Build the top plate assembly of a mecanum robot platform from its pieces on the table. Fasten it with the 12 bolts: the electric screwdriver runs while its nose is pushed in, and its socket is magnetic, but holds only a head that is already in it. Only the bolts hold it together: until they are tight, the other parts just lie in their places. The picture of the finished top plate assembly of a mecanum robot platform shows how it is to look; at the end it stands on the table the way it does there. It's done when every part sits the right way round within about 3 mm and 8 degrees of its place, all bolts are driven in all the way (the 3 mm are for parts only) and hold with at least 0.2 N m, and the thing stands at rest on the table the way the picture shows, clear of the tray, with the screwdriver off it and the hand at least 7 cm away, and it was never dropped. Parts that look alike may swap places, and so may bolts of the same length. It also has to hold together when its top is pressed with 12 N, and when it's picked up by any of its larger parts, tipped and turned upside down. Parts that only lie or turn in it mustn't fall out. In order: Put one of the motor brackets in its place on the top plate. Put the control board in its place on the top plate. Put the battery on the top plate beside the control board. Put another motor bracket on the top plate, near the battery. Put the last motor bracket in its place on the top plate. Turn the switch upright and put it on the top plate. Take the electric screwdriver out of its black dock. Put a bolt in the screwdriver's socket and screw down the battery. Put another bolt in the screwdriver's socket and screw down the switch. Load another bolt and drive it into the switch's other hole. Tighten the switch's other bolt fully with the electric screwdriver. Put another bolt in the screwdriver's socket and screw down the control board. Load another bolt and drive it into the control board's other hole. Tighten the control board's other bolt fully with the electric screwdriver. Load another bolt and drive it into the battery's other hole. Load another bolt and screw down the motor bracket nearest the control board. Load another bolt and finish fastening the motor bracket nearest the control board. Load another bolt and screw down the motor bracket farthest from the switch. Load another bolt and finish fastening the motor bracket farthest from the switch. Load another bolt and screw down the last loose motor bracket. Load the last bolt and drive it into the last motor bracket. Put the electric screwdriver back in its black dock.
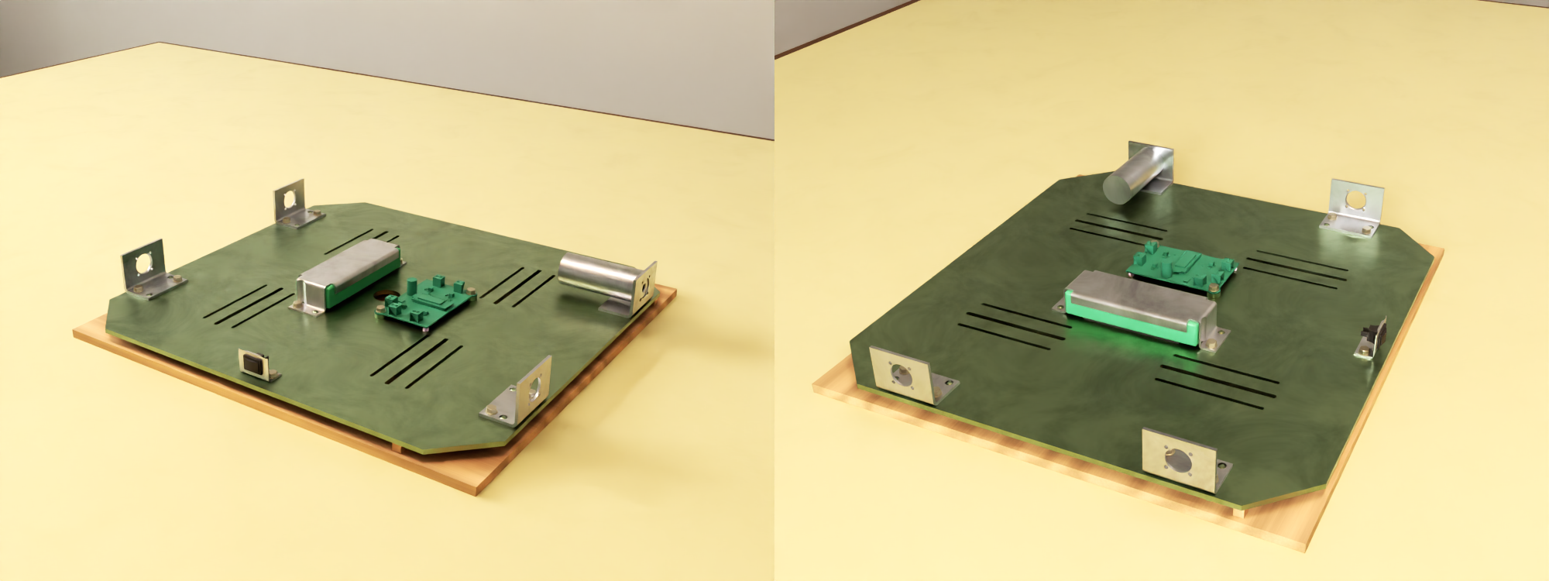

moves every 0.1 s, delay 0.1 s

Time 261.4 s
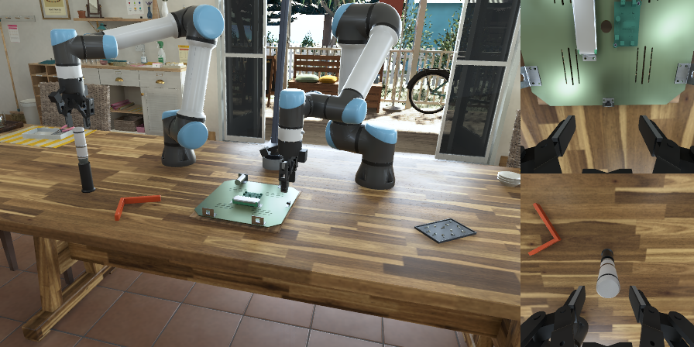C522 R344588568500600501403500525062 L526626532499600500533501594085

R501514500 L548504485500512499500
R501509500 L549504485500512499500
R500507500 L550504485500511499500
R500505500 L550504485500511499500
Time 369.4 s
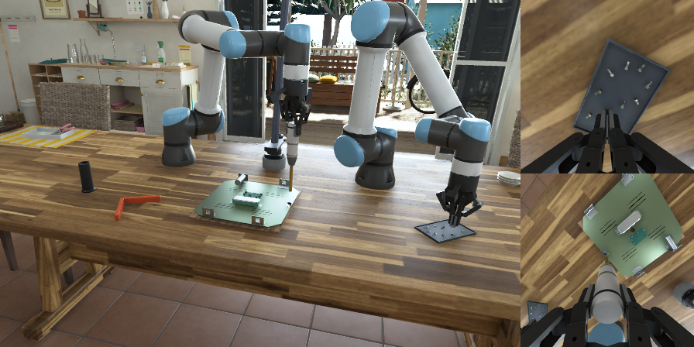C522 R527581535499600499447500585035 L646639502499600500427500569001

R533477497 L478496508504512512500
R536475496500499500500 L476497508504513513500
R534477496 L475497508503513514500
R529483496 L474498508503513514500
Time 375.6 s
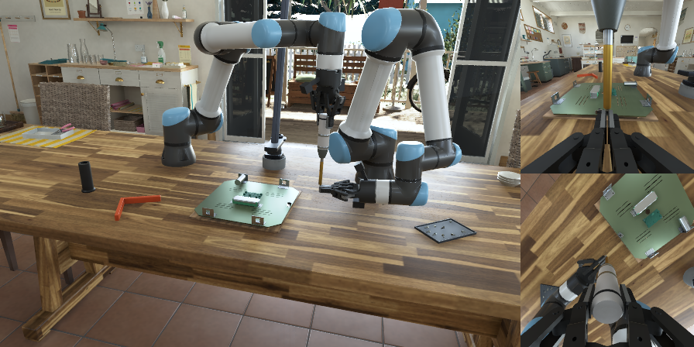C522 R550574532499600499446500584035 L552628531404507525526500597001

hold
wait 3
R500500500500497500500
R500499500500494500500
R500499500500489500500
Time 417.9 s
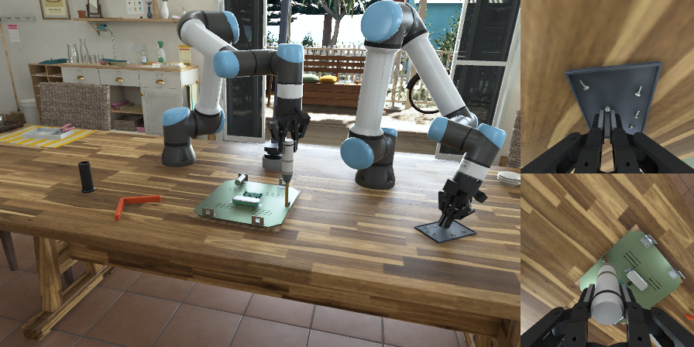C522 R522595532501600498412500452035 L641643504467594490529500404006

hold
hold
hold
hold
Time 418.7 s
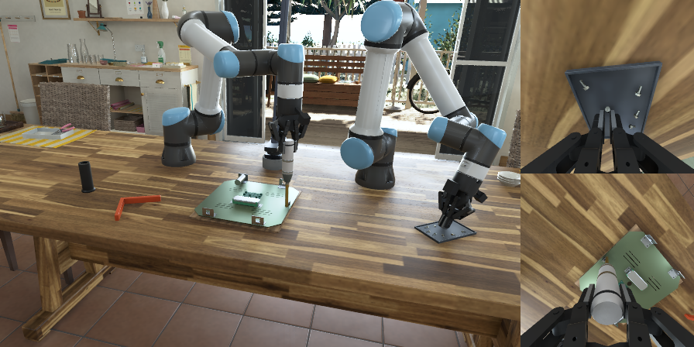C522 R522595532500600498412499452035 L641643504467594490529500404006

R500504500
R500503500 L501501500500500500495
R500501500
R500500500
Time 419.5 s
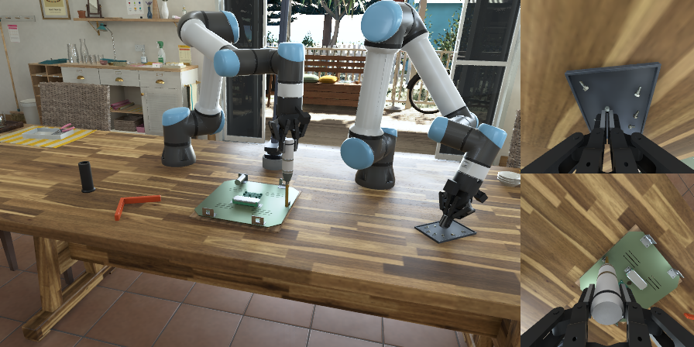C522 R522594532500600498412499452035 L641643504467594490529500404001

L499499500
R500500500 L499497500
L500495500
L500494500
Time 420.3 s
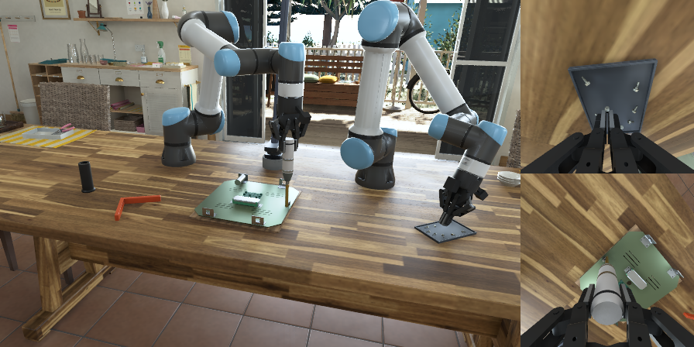C522 R523594532500600498412499452035 L641641504467594490529500404001

hold
hold
hold
hold
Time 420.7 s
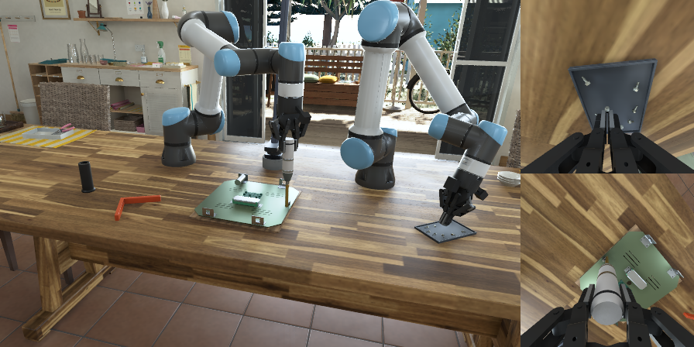C522 R523594532500600498412499452035 L641641504467594490529500404001

hold
hold
hold
hold
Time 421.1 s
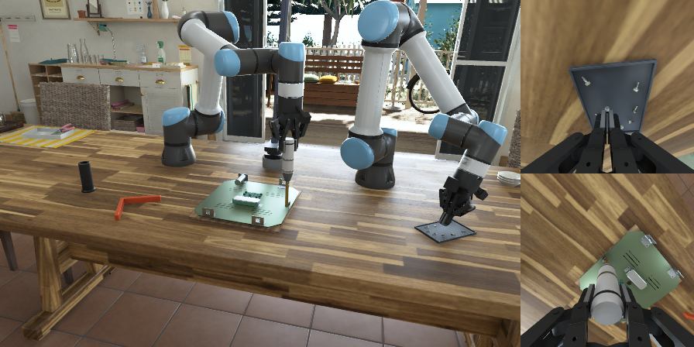C522 R523594532500600498412499452035 L641641504467594490529500404001

hold
R500498500
R500495500
R501488501
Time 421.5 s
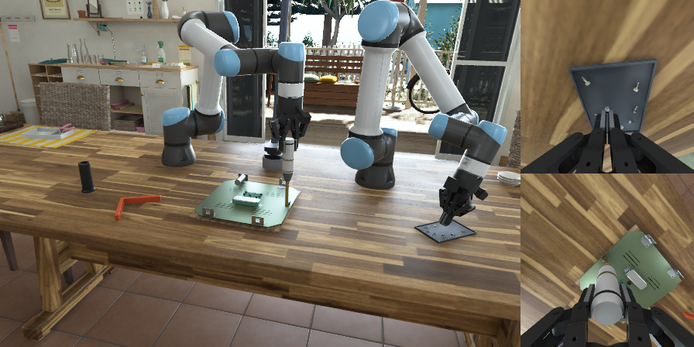C522 R523594532500600498412499452035 L641641504467594490529500404001

R501480503
R502482507
R503491511
R503497510499500501500
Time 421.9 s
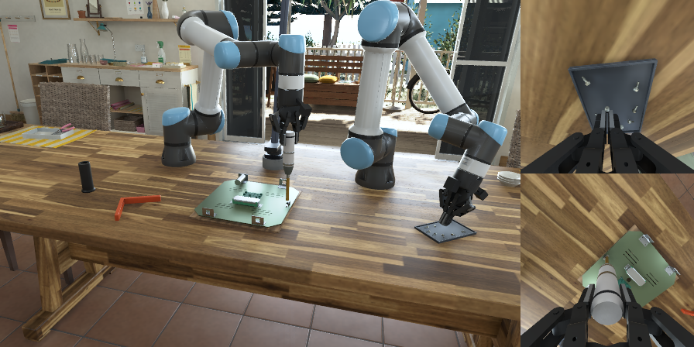C522 R523588533500600498412500452035 L641641504467594490529500404001

R502500506
R501502503500500500500
R500502501
hold
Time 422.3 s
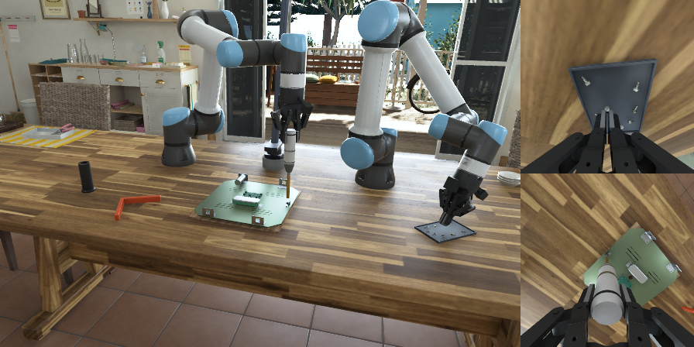C522 R524588536500600498412499452035 L641641504467594490529500404001

hold
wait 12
R500500501
R500503501
R501505501
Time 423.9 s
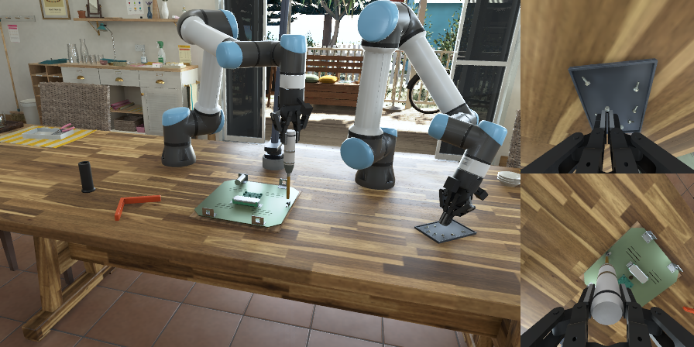C522 R524589536500600498412499452035 L641641504467594490529500404001

R501505501
R500503501
R499502500
R499502499
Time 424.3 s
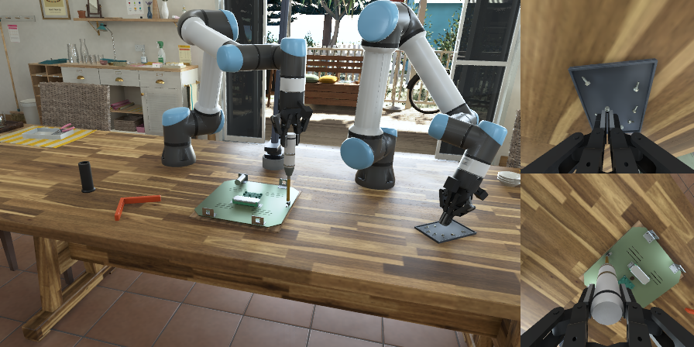C522 R524591537500600498412499452035 L641641504467594490529500404001

R500502500
R500502500
R500501500
R500501499
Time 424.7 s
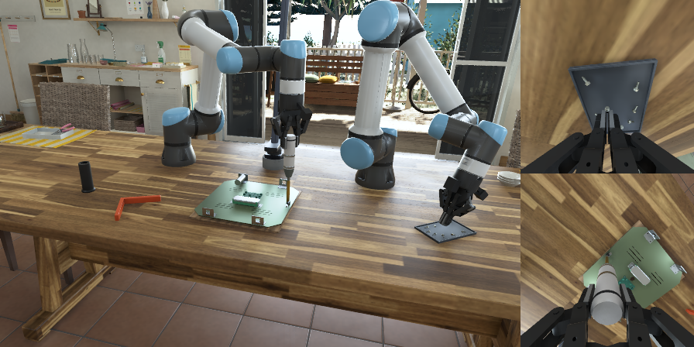C522 R524592537500600498412499452035 L641641504467594490529500404001

hold
hold
hold
hold
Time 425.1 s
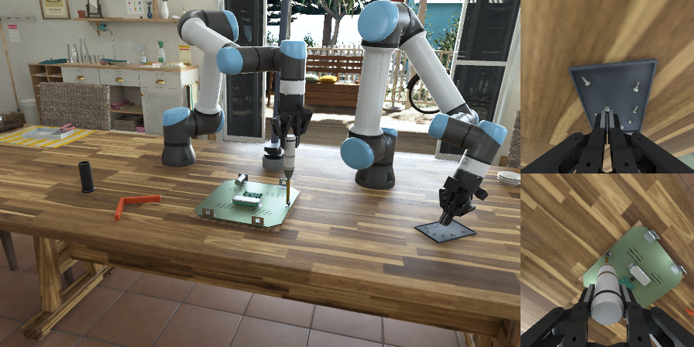C522 R524592536500600498412499452035 L641641504467594490529500404001

hold
R500501500
R500503500
R499504500
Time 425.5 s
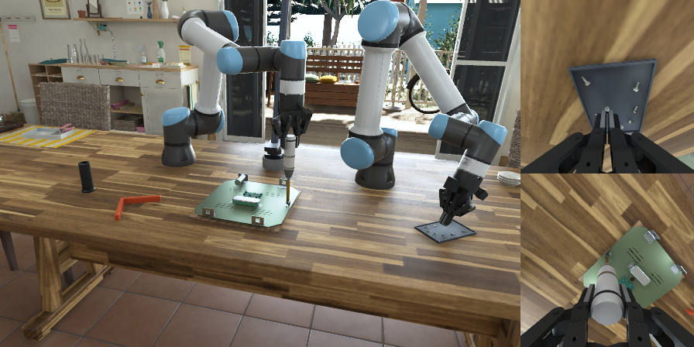C522 R524592536500600498412499452035 L641641504467594490529500404001

R499504501
hold
R500504501
hold
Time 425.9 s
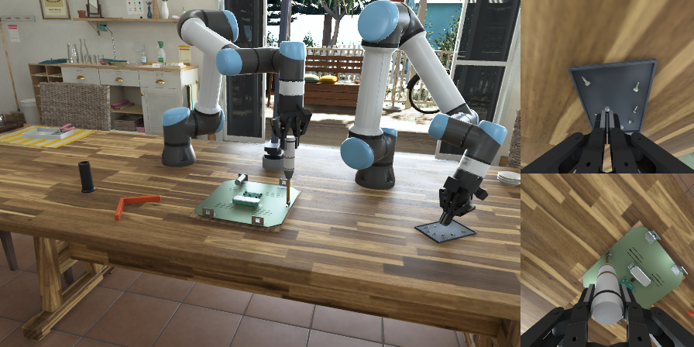C522 R524593536500600497412499452035 L641641504467594490529500404001

R499504501
R499504501
R499504501
R499505501
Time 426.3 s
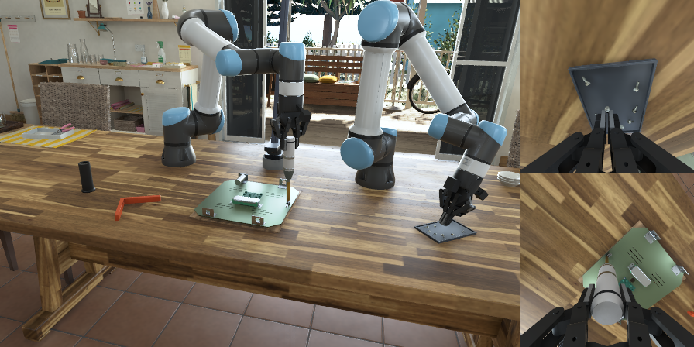C522 R524594537500600497412499452035 L641641504467594490529500404001

R499505500
hold
R500504500
R500505500
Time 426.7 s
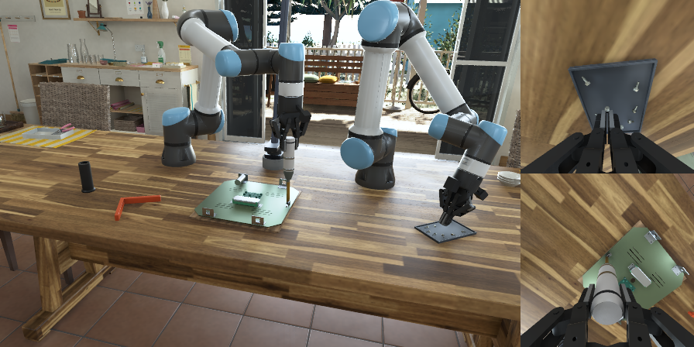C522 R523594536501600497412499452035 L641641504467594490529500404001

hold
R500505501
hold
R499505501
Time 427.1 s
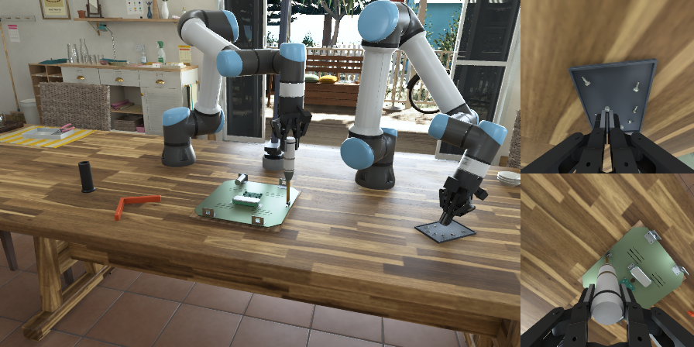C522 R524594536500600497412499452035 L641641504467594490529500404001

hold
R498506501
hold
hold
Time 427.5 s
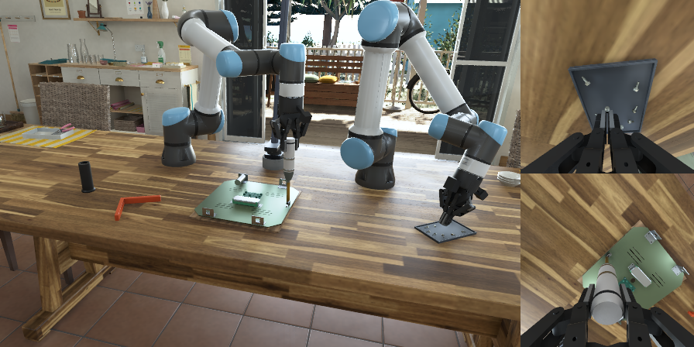C522 R524595537500600497412499452035 L641641504467594490529500404001

hold
hold
hold
hold
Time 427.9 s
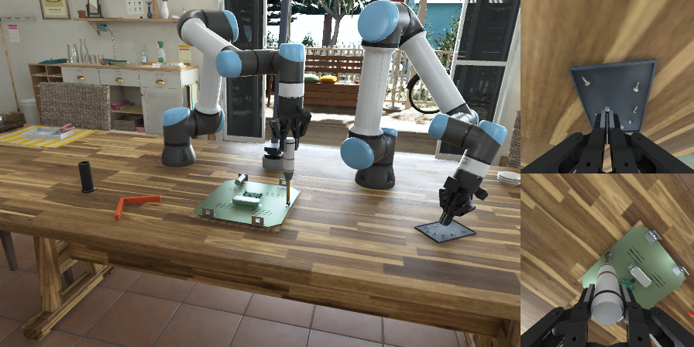C522 R524595537500600497412499452035 L641641504467594490529500404001

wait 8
R500505500
R500504500
R500502500
R500500501
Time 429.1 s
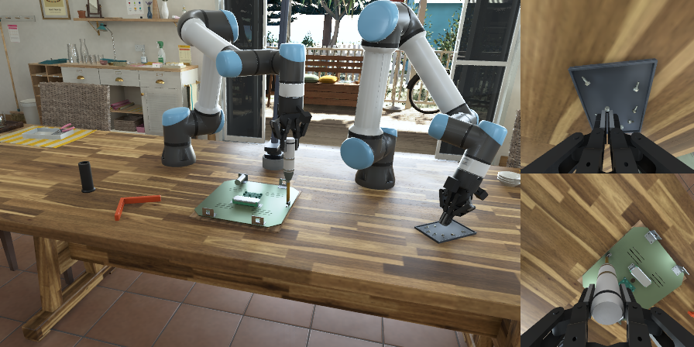C522 R524594536500600497412499452035 L641641504467594490529500404001

R500500501
R500500500
R501500500
hold
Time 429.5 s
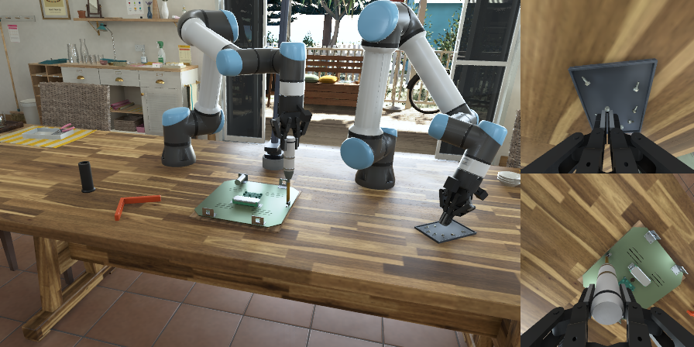C522 R524594536500600498412499452035 L641641504467594490529500404001

hold
hold
hold
hold
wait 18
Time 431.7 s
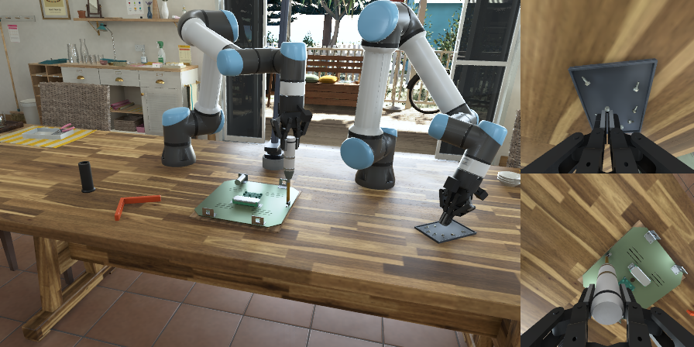C522 R524594536500600497412498452035 L641641504467594490529500404001

hold
hold
hold
hold
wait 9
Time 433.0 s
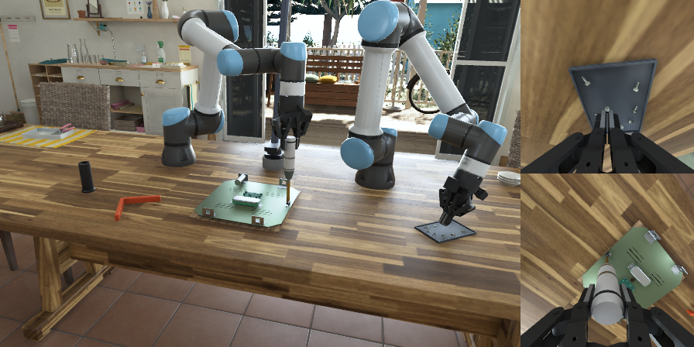C522 R524594536500600497412498452035 L641641504467594490529500404001

hold
hold
hold
hold
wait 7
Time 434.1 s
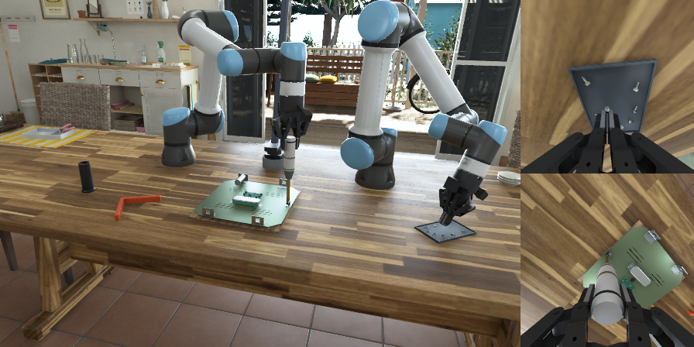C522 R524594536500600497412498452035 L641641504467594490529500404001

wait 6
R500499500 L499493500500499500500
R500496500 L497484501501498501500
R500488500 L492484503503494503500
R501477500 L485491505506489506500
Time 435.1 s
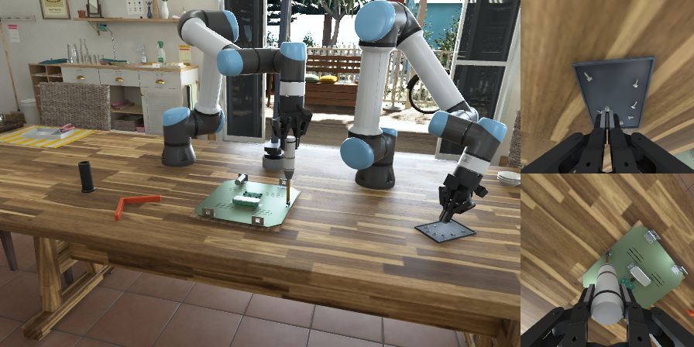C522 R524594536500600497412498452035 L640638504467594490530500405001

R511469499 L480497506508486508500
R525466498 L479499507508486508500
R534467496501501500500 L479498507509486508500
R538468493 L479497507509486508500
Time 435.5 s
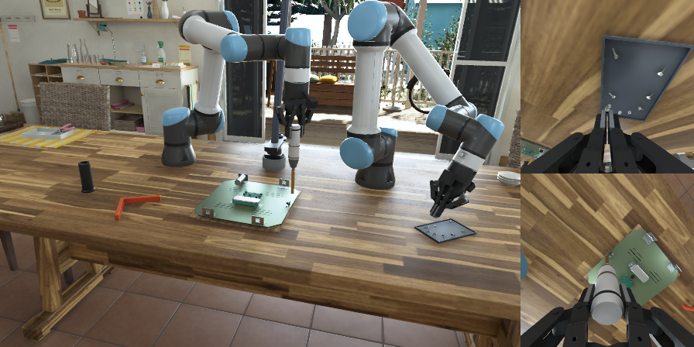C522 R529582536500600498412499452035 L633635507460591492547513413001

R537473493 L479498507510486507500
R535475495 L479498506510486507500
R527485496500501500500 L479497506510487507500
R517497497 L478497506511487507500
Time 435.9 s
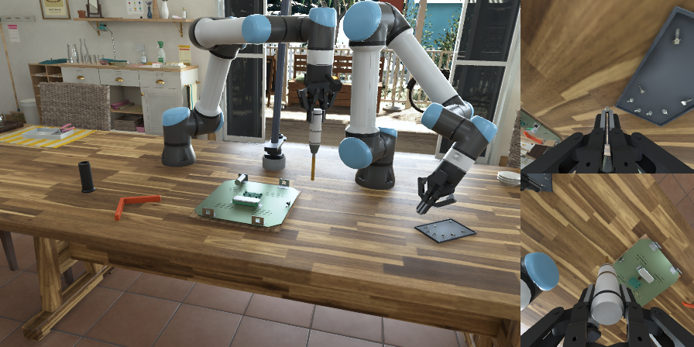C522 R545570534499600499412499453035 L623634509452588495562530428001

R508506498 L479498506511487507500
R502507499500500499500 L480498506511487507500
R500505500 L479498507512487507500
R499503500 L479498507513487506500
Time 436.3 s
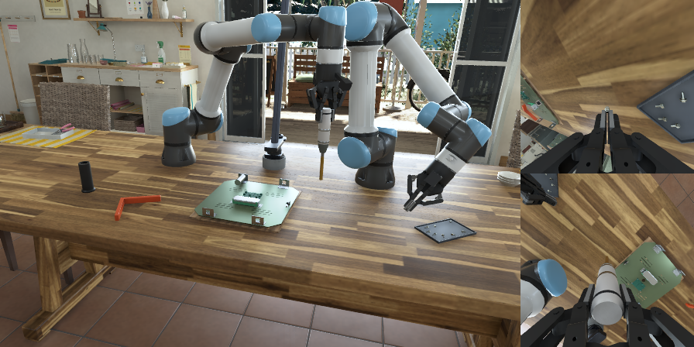C522 R549571533500600499411499454035 L614633512444583499571547447001

L480498506513488505500
L481497506513488505500
L481497506513488505500
L480498506513488505500
